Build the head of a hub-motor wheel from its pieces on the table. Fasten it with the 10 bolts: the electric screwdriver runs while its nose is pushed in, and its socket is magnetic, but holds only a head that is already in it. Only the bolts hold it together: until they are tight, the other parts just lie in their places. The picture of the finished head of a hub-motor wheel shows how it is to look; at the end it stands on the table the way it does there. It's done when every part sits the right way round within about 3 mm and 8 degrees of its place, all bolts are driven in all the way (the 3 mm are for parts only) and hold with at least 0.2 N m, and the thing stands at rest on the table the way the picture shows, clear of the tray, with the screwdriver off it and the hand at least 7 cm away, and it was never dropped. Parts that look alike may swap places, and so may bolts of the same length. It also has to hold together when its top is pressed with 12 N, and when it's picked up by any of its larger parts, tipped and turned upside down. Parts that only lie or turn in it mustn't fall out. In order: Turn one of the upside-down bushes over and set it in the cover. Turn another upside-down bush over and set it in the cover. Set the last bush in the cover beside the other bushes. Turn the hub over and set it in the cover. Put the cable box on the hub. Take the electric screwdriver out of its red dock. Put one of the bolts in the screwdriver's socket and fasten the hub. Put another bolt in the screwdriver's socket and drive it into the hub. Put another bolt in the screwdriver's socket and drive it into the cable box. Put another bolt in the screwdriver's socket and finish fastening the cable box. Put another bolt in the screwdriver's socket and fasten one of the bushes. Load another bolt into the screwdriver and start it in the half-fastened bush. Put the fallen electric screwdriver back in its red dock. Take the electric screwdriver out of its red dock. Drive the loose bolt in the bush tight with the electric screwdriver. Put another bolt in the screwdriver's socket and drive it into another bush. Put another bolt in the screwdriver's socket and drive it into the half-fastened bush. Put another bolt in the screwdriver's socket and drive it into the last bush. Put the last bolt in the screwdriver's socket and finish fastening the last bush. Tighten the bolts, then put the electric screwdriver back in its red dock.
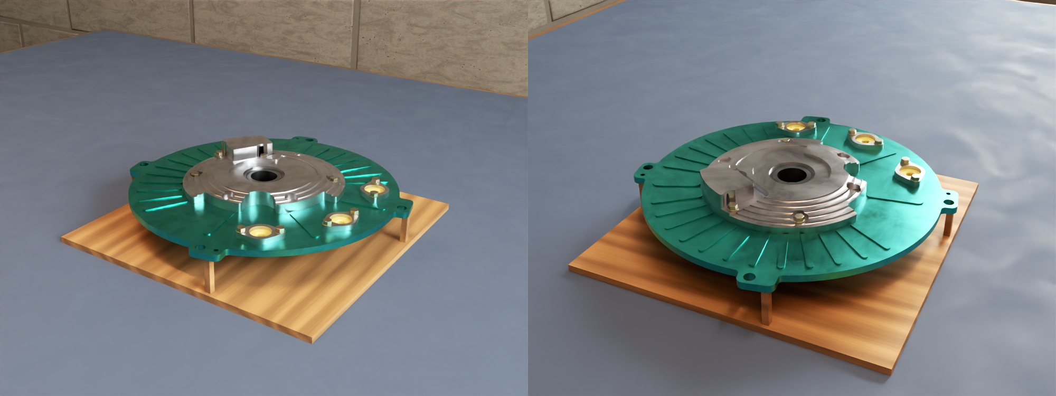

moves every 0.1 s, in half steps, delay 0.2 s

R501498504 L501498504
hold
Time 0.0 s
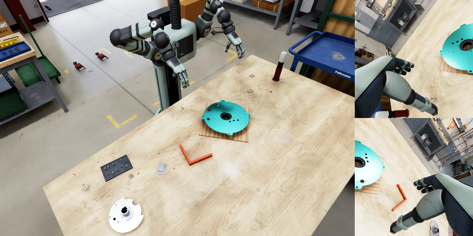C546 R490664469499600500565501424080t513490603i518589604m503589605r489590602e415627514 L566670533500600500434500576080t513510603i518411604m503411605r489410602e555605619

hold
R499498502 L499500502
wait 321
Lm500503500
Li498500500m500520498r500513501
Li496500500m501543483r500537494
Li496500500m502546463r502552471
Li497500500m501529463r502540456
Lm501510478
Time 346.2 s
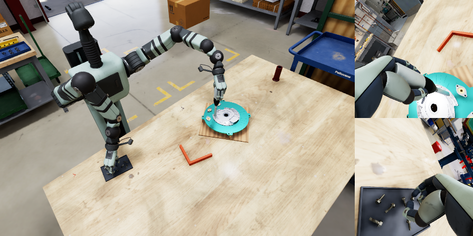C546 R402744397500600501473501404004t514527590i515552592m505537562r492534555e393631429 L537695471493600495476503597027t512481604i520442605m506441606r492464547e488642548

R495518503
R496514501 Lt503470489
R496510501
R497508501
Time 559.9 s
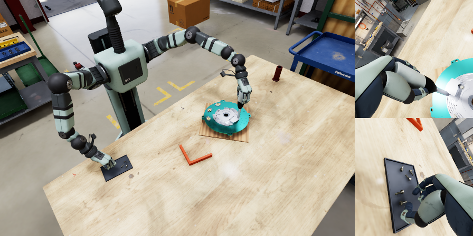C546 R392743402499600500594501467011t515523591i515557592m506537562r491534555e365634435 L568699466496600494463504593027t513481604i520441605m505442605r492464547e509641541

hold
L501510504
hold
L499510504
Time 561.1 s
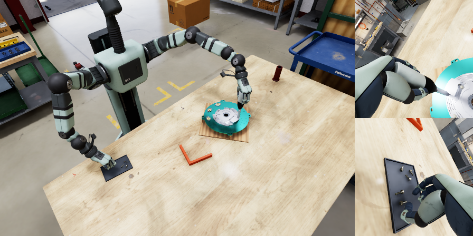C546 R392743402499600500594501467011t515523591i515557592m506537562r491534555e365634435 L568700466496600494463504593027t513481604i520441605m505442605r492464547e509641541

L499510504500500500500t497467487m501513495
Lt490468486i499519494m501511495
Lt487468486m501510496
hold
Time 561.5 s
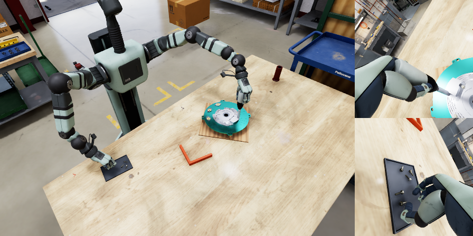C546 R393743402499600500594501467011t515523591i515557592m506537562r491534555e365634435 L569700467497600494462505593026t518481604i519441605m505443605r492464547e509641541

L499506502t498468488i498518495m500514495
L501500503t502469488i498517495m500515494
L499492504t503470488i498516495
L496482505
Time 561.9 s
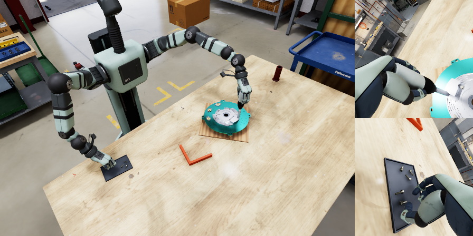C546 R392743402499600500594501467011t515523591i515557592m506537562r491534555e365634435 L568699466497600494463504593027t509481604i520442605m505441606r492464547e509641541

L494476504
L497468503t503470489
L496476505t504470489
L497490503t505470489
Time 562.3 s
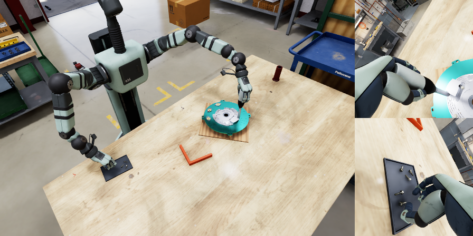C546 R393743402499600500594501467011t515523591i515557592m506537562r491534555e365634435 L568696467496600494463504593027t509481604i520442605m505441606r492464547e509640541

Lm500514494
Lt505470489
Lt505470489
hold
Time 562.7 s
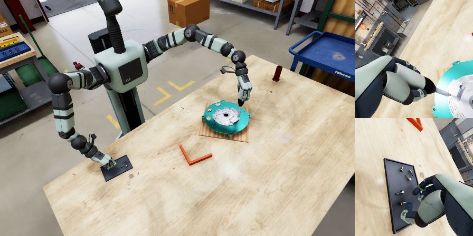C546 R393743402499600500594501467011t515523591i515557592m506537562r491534555e365634435 L568695467496600494463504593027t509481604i520442605m506441605r492464547e508639541

Lt506470489
hold
hold
hold
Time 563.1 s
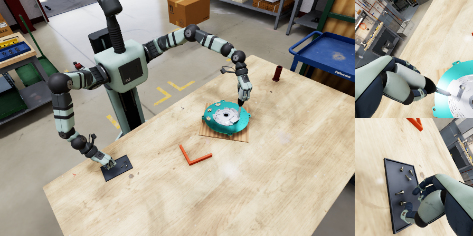C546 R393743402499600500594501467011t515523591i515557592m506537562r491534555e365634435 L568695467496600494463504593027t511481604i520442605m506441605r492464547e508639541

hold
hold
Lt505470489
hold
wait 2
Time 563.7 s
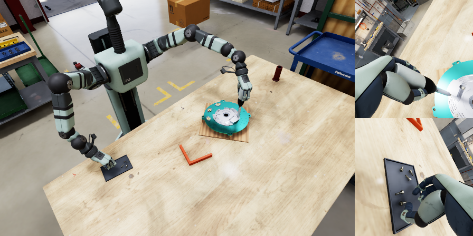C546 R393743402499600500594501467011t515523591i515557592m506537562r491534555e365634435 L568695467496600494463504593027t511481604i520442605m506441605r492464547e508639541

hold
R499502502
R497508501500496500500 Lt505469489
R496514501500494500500
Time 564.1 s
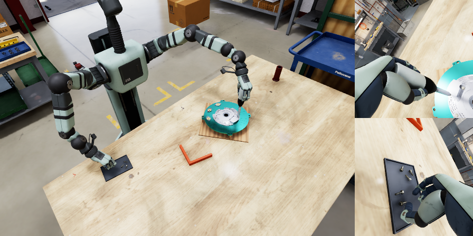C546 R393743402499600500594501467011t515523591i515557592m506537562r491534555e365634435 L568695467496600494463504593027t512481604i520442605m506441605r492464547e508639541

R496520501500494500500
R496522501500494500500
R498516499
R498510499
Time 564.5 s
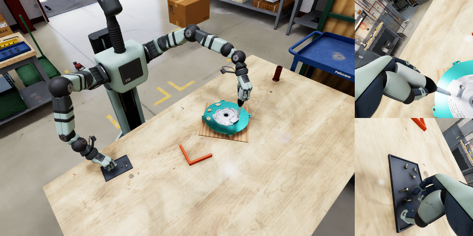C546 R392747402499600501596501470011t515523591i515557592m506537562r491534555e365637433 L568695467496600494463504593027t513481604i520441605m506442605r492464547e508639541

R497506501
hold
R497502503
Ri499500500 Lt503470488
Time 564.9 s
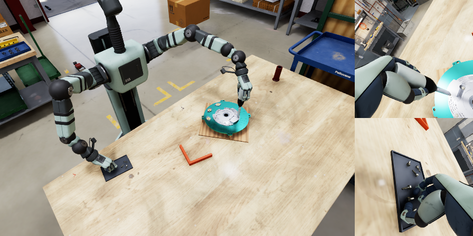C546 R392749401499600500596501471011t515523591i515556591m506537562r491534555e365639432 L568695467496600494463504593027t513481604i520441605m506442605r492464547e508639541

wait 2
Rt500502500i500498501
Rt500502499i500498500
Rt500505498i501496498m500500498r500500498
R497500501t500507498i501494498m500500497
Rt500504499i500497499r500500497
Rt500504499i500497499m500500497
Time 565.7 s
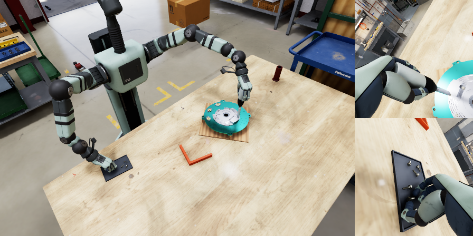C546 R392749401499600501596501471006t515526589i515553590m506537561r491534554e365640432 L568695467496600494463504593027t513481604i520441605m506441605r492464547e508639541

Rt500503499i500498499m500500497r500500498
Ri500497499r500500498
Rt500503500i500497500m500500497r500500498
Ri500497500r500500498
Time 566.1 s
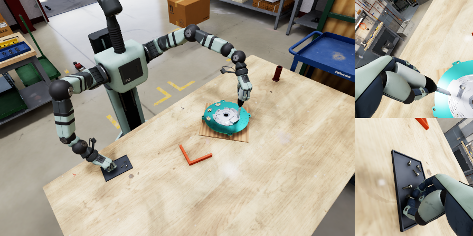C546 R392749401499600500596501471000t515531588i516549589m506537557r491534552e365640432 L568695467496600494463504593027t513481604i520441605m506441605r492464547e508639541

Rt500503499i500497500m500500498r500501498 Lt502470489
Rt500503499i500497500m500501498r500501498
Rr500501498
Rt500502500i500498500
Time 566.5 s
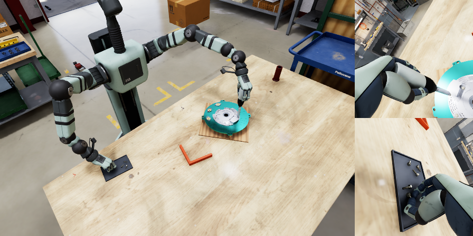C546 R392749401499600500596501471000t515533588i516547589m506537554r491535549e365639432 L568695467496600494463504593027t513481604i520441605m506441605r492464547e508639541

Rt500501500i500499500r500501499
R497502501t500502500i500498500m500500501r500501500 Lm499514495
hold
Rr500500501
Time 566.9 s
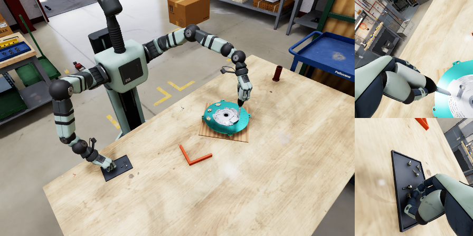C546 R392749401499600500596501471000t515533589i516547590m506538553r491536547e365639432 L568695467496600494463504593027t513481604i520441605m506441605r492464547e508639541

hold
Rt501503499i501497499m500500501
Rt501505498i501495498
Rm500500499r500500499
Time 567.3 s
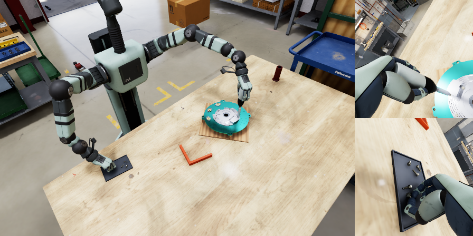C546 R392749401499600500596501471000t515533589i516546591m506538554r491536548e365640432 L568695467496600494463504593027t513481604i520441605m505442605r492464547e508639541

R499500504i501495497
hold
hold
hold
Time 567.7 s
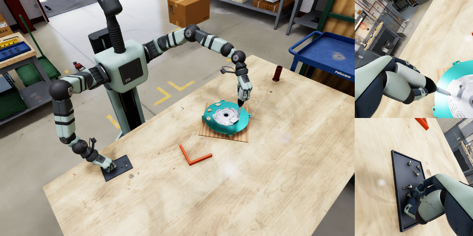C546 R392749401499600500596501471000t515534589i516546591m506538553r491536547e365640432 L568695467496600494463504593027t513481604i520441605m505442605r492464547e508639541

Rt501506497i501493496
Rt501509496i501491495
Ri501490494
hold
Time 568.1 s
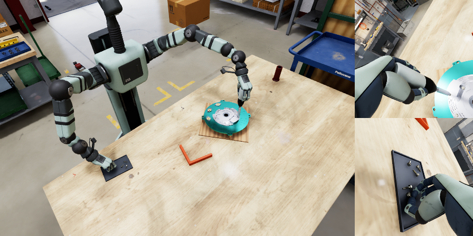C546 R392749401499600500596501471000t515535589i517546591m506537553r491536547e365639432 L568695467496600494463504593027t513481604i520441605m505442605r492464547e508639541

Ri500491494 Lm500514495
hold
Rt503507496
Rt503506497i501492495
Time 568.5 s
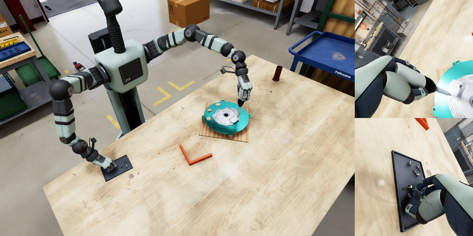C546 R392749401499600501596501471000t514535589i517546591m506537553r491536547e365639432 L568695467496600494463504593027t513481604i520441605m505442606r492464547e508639541

Rt503505498i501493496
Rm500500501r500500501
Rt502503500i499495497
Rt502501500i499497498m500500502r500499502
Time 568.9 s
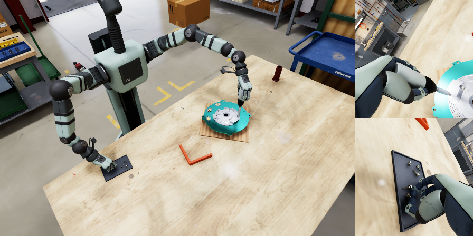C546 R392749401499600501596501471000t514535589i518546591m506537553r491536547e365639432 L568695467496600494463504593027t513481604i520441605m505442606r492464547e508639541

Rm500499503r500499502
Rr500499502
Rm500500502r500500502
Rt501503499
